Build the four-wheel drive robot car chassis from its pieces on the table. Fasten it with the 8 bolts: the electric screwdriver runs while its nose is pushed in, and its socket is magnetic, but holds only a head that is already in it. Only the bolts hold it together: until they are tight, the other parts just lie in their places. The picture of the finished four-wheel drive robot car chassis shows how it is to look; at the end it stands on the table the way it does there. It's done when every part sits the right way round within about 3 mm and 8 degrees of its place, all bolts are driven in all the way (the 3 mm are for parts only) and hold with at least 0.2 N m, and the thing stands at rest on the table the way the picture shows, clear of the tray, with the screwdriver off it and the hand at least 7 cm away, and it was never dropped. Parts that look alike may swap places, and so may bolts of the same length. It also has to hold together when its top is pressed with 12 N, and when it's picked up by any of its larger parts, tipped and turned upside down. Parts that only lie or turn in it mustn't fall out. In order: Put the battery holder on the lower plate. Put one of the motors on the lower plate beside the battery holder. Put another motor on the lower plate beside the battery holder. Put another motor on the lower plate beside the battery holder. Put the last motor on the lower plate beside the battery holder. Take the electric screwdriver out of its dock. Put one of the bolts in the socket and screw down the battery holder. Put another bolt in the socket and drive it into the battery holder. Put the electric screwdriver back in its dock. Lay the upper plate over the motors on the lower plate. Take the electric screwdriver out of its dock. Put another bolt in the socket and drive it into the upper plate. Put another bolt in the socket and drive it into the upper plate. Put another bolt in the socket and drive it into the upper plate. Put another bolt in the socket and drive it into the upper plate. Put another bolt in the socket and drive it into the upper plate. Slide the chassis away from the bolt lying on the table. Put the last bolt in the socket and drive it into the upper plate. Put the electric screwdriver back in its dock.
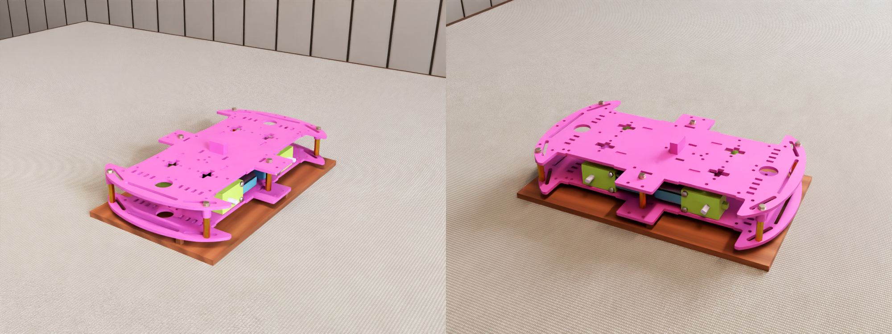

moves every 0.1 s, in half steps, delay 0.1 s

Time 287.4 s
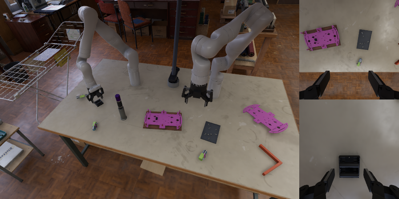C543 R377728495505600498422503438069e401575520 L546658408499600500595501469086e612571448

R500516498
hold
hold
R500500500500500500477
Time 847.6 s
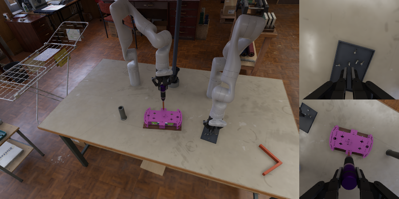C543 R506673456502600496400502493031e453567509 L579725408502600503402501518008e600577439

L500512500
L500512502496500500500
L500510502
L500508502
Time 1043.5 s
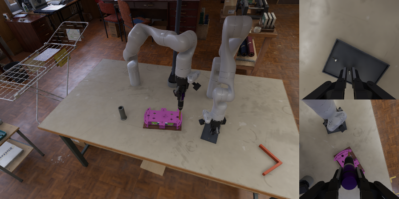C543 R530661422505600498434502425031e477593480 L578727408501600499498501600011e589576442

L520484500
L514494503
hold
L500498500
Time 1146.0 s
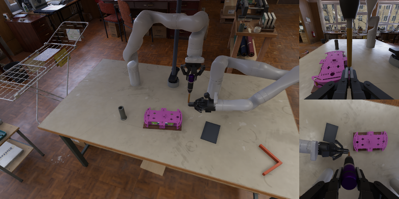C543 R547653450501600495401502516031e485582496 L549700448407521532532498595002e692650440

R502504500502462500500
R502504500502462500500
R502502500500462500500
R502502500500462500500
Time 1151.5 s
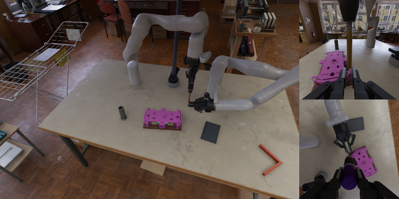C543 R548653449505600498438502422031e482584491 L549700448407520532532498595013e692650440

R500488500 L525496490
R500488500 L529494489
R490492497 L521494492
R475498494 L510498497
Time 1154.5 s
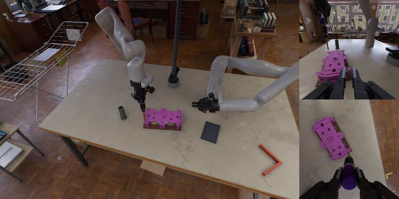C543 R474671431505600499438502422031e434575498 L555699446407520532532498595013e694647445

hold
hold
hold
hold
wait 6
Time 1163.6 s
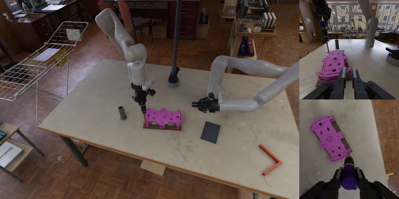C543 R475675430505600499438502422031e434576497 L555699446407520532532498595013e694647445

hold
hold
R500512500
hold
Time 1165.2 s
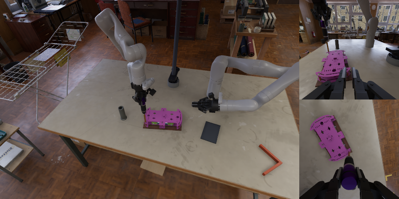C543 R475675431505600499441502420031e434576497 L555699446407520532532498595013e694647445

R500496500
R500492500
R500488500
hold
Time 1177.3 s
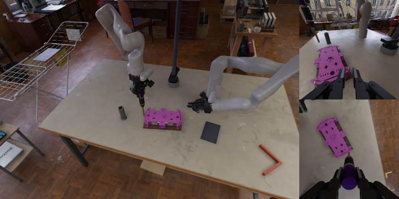C543 R473662435505600498436502423031e434572503 L547699446422542547552501585017e675627429

R462496592502530500500 L466498497484528477500
R461488596500532500500 L466498497484526477506
R461484596500532500500 L466498497480528478500
R461482596502530500500 L466500497478528478500
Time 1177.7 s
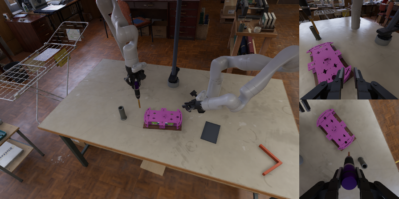C543 R465661455505600497421502439031e434563523 L539699446441559555568500573023e652610421

R461480596502530502500 L463500495478528480500
R460480594502530500500 L462498497476530482503
R465484583502526500500 L460498498474532482500
R468488569502522500500 L461498495472532482500
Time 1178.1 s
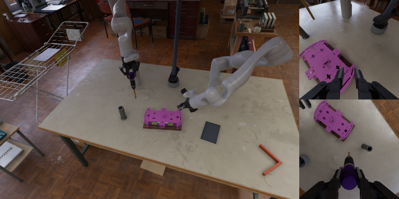C543 R456657475504600497410503457031e444557549 L531699446462575554583501556026e628598419

R478490550502516502500 L461498495470530485500
R485494534502512502500 L459496496469532487500
R491496517 L457498494467532487500
L457498494467534489505
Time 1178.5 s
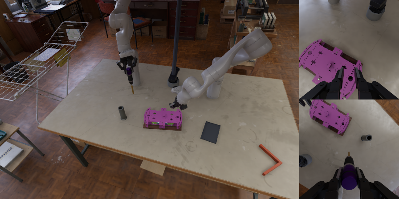C543 R452656484503600497405502468031e454557561 L523699446482589543593501536026e606590423

L455496494465534491500
L455498494463534493500
L453498494464536497497
R500498500 L455504492464536497500
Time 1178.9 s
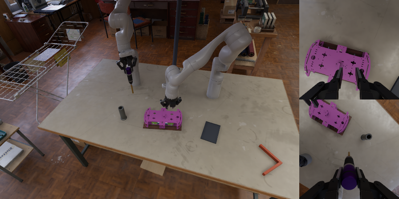C543 R452656484503600497405502468031e454557562 L514699445496597522599501511031e588584431

L459516494466532499500
L468534497472526499500
L482540498482516500500
L492534499
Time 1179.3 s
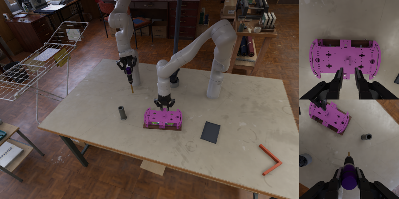C543 R452656484503600497405502467031e454557562 L506704444500600501599500489028e574582438

L500520500
hold
L500502500
hold
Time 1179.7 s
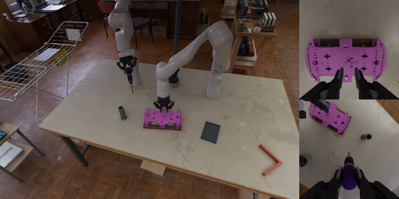C543 R452656485503600497405502467031e454557562 L506708444500600499599500488028e571584438

hold
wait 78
L500504502500500500503
L500514502500500500503
L500528502500500500494
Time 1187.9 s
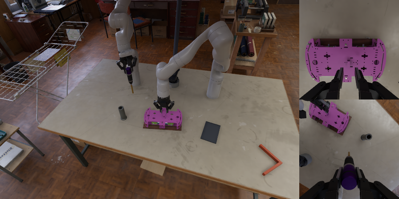C543 R452656484503600497405502467031e454557562 L506708444499600499599501488028e571584438

L500538502
L498538504500500502489
L498532502
L500522500502500500500
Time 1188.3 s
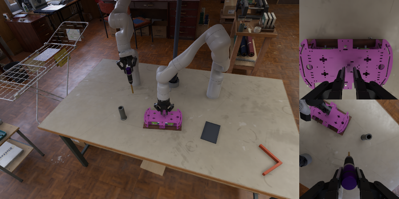C543 R452656484503600497405502467031e454557562 L506715445499600500599501488020e568587437

hold
hold
hold
L500500500498500500480
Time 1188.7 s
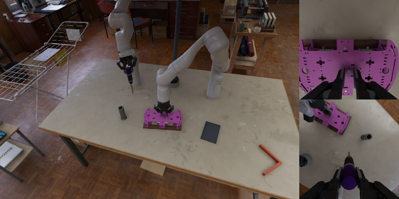C543 R452656484503600497405502467031e454557562 L506718445499600500599501488020e567588435

L500500500
hold
hold
hold
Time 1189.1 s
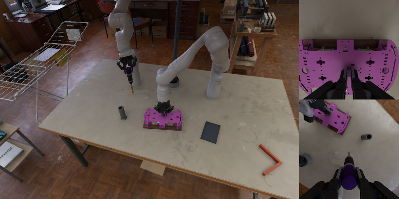C543 R452656484503600497405502467031e454557562 L506718445499600500599501488007e567588436

hold
hold
hold
hold
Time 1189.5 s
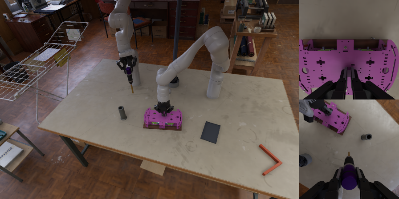C543 R452656484503600497405502467031e454557562 L506718445499600500599501488007e567588436

hold
hold
hold
hold
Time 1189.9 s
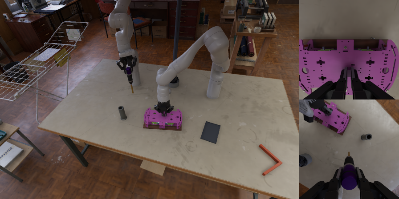C543 R452656484503600497405502467031e454557562 L506718445499600500599501488007e567588436

hold
hold
L500500498
L499498494
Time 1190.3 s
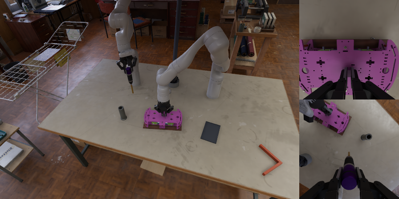C543 R452656484503600497405502467031e454557562 L506718445499600500599501488007e567588436

L499498488
L497498484
L497498484
L497498486
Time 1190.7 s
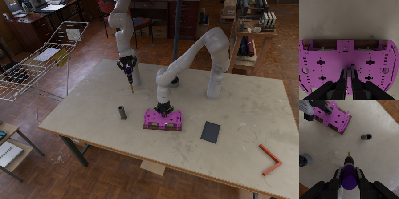C543 R452656484503600497405502467031e454557562 L505718443499600500599501488007e567589435

L497498486
L497500488
L499500488
L499500486
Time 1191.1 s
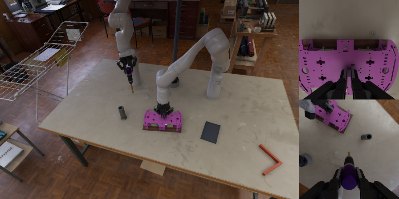C543 R452656484503600497405502467031e454557562 L505718441499600500599501488007e567589434

L498498482
L497498486
L499498486
L499498488
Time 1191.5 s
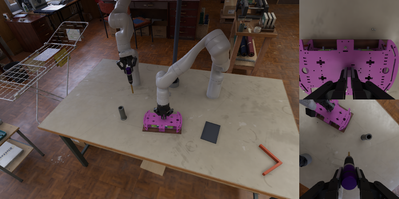C543 R452656484503600497405502467031e454557562 L505718438499600500599501488007e568590433

L499498488
L499498486
L499498486
L499498488
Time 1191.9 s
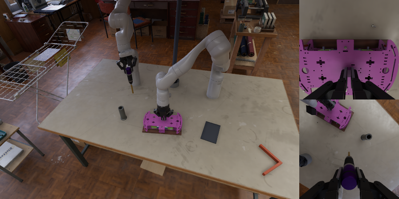C543 R452656484503600497405502467031e454557562 L505718436499600500599501488007e568591432

L497498490
L497498488
L497498486
L499498488
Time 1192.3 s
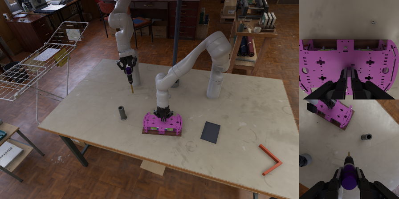C543 R452656484503600497405502467031e454557562 L504718433499600500599501488007e568592431

L499498490
L499498490
L499498490
L499498494500500500500
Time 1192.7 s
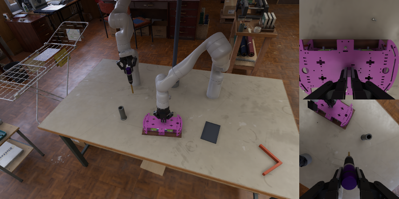C543 R452656484503600497405502467031e454557562 L504718431499600500599501488007e569592430

hold
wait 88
L500498500500500500514
L500498500500500500511
hold
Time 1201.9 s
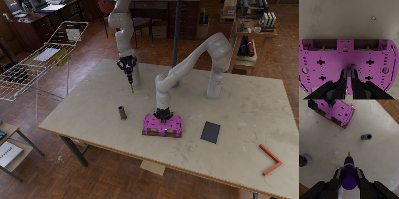C543 R452656484503600497405502467031e454557562 L504718431499600500599501488009e569593430

L500500500
hold
hold
hold
L500496502
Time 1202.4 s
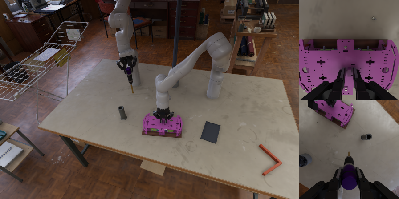C543 R452656484503600497405502467031e454557562 L504718431499600500599501488018e569593430

L500486502
L498470500
L500460498500500500503
L507460505500492500503
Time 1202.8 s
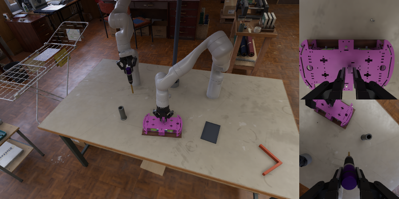C543 R452656484503600497405502467031e454557562 L504713431499600500599501488018e570591431

L513468515500480500503
L523478530500464500503e508458545
L534494539500450500493e497446573
L539500549500442500500e488440591
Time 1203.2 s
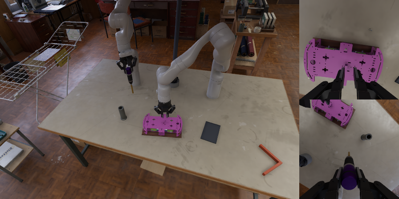C543 R452656485503600497405502467031e454557562 L507708435499600500600501507016e573585436

L543500548500436500500e489444597
L543496550500434500500e491450599
L545498550500434500500e491458595
L543498550500436500500e492466593
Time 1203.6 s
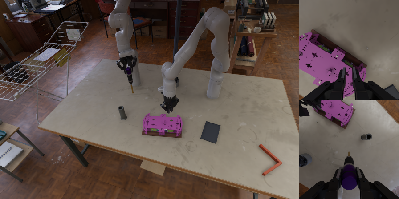C543 R452656484503600497405502467031e454557561 L515708445500600499586501551014e570573456

L543502550500436500503e492472587
L541506549498438500503e491478581
L540510547498440500503e492484571
L534522539500450500495
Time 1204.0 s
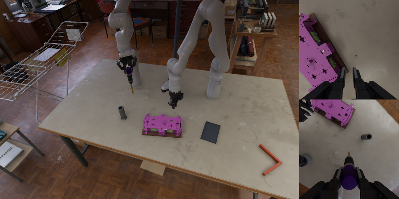C543 R452656484503600497405502467031e454557561 L523709454500600499554501584017e568567474

L525540528500466500500
L514552517500482498500
L507552507
L502544502
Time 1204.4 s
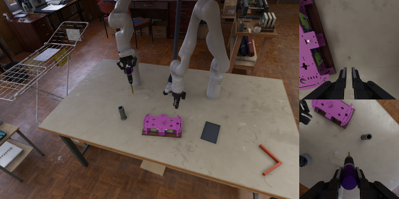C543 R452656484503600497405502467031e454557562 L527717459500600498533501594012e564568479

L500536500
L500524500
hold
hold
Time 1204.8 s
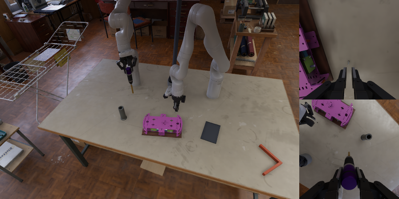C543 R452656485503600497405502467031e455557562 L528724459501600499534501594012e557572475

hold
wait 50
L500502500
L500506500
L500510500500500500503
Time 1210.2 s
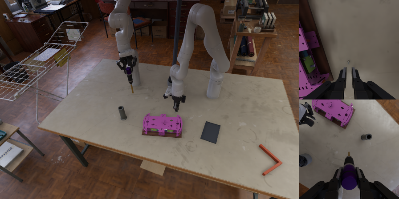C543 R452656484503600497405502467031e454557562 L527724459500600498534501594012e557572475

L500510500500502500503
L500512500500502500497
L500512500
L498512500500502500500
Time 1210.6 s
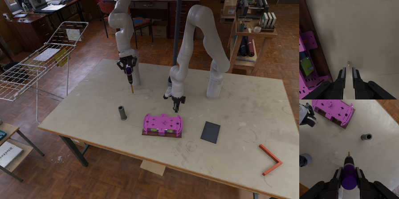C543 R452656484503600497405502467031e454557562 L527726459500600498535501594015e555573474

L498510498
L500510498500502500500
L500512500
L498512500500502500500
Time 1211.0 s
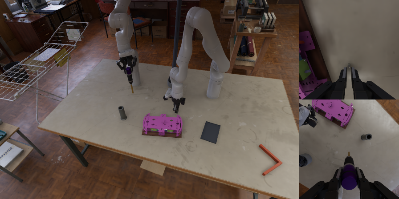C543 R452656484503600497405502467031e454557562 L527728458500600498536501593010e553575472

L498512500
L498510500500502502503
L500500500500500500503
L500500500500500500503
